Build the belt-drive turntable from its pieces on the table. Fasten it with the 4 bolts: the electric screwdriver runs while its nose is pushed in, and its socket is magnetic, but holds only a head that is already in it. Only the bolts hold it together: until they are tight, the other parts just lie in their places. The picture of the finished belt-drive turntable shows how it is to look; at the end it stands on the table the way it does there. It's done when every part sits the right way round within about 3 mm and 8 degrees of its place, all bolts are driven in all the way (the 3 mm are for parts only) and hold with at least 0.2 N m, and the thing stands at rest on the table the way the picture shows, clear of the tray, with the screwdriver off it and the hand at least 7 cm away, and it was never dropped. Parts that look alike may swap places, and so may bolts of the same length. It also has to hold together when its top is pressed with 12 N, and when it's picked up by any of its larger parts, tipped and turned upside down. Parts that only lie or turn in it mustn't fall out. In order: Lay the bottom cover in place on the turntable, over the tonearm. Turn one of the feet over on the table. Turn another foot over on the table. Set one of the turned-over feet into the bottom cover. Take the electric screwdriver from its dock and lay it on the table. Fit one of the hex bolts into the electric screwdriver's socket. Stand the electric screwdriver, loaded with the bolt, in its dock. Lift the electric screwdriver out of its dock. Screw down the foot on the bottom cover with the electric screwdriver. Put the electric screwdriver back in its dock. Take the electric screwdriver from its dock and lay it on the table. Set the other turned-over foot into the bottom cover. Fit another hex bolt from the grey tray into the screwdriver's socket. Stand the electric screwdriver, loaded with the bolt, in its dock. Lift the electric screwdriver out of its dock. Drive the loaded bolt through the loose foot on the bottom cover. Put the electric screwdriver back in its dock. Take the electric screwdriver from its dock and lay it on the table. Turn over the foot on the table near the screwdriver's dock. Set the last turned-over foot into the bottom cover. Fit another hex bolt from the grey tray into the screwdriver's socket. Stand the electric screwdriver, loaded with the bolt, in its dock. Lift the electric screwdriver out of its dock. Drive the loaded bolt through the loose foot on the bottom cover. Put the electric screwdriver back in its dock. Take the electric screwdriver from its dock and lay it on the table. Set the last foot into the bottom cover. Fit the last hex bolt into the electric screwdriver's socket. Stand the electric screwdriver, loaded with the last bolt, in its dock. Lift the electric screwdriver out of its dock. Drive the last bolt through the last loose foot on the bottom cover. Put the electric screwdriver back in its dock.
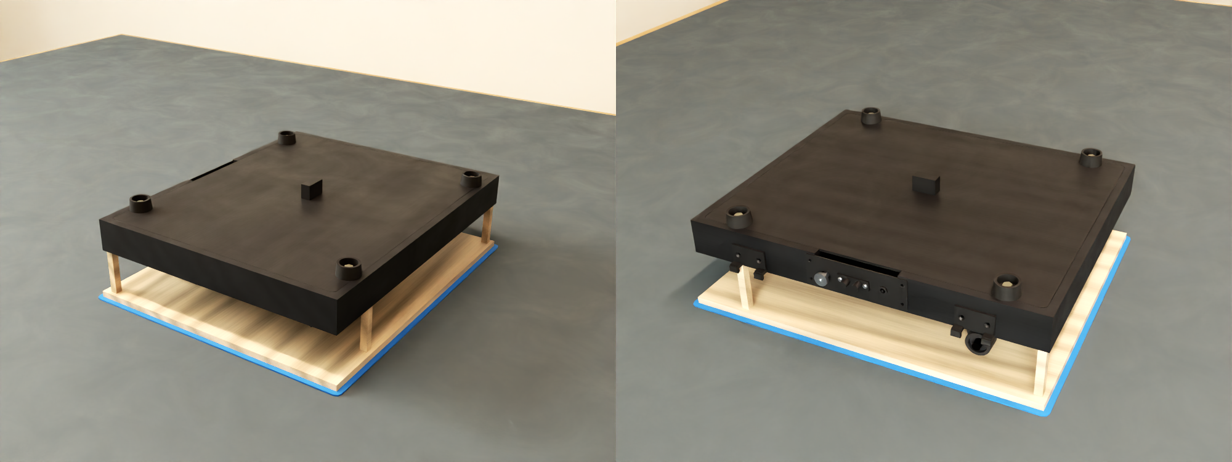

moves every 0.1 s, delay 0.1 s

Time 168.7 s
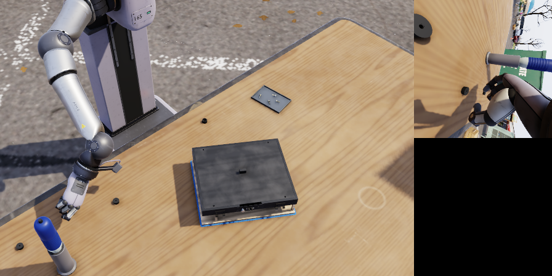C550 R410746397432573505498505400019t514518590i514562591m505537562r492534555e406679479

R502501502500500511500
hold
hold
hold
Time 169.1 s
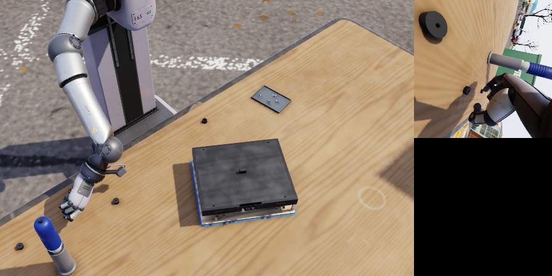C550 R411746398425566505497504400019t514518590i514562591m505537562r492534555e410681478

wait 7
R501502501
R501508501
R501514501
R501517501
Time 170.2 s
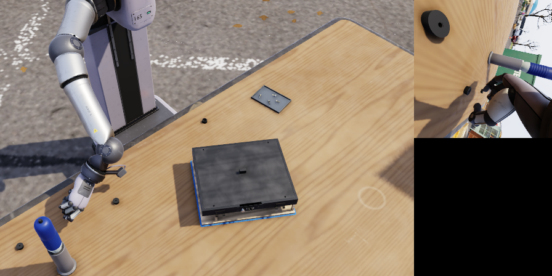C550 R411747398425566505497504400019t514518590i514562591m505537562r492534555e411682478

R501517501
R500514501
R500510501
R500505501
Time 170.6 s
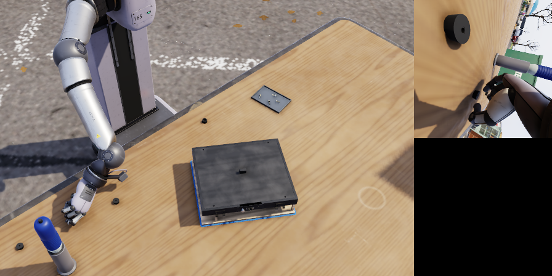C550 R411753398425566505497504400019t514518590i514562591m505537562r492534555e413685478

hold
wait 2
R500499501
hold
hold
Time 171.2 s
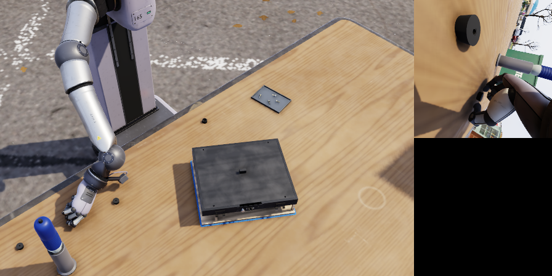C550 R411754398425566505497504400019t514518590i514562591m505537562r492534555e413686478

hold
hold
hold
hold
hold
hold
hold
R500500501
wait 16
R500500501
hold
hold
Ri500500501
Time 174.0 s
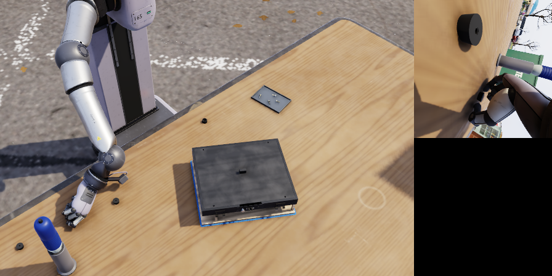C550 R411754398425566505497504400019t514518590i514561591m505537562r492534555e413686478

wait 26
Ri500499501
hold
hold
hold
hold
hold
hold
Ri500500499
R500500501t500501500i500498499
Rt501505500i501495500
hold
Ri500495500
Rt500502500i501495500
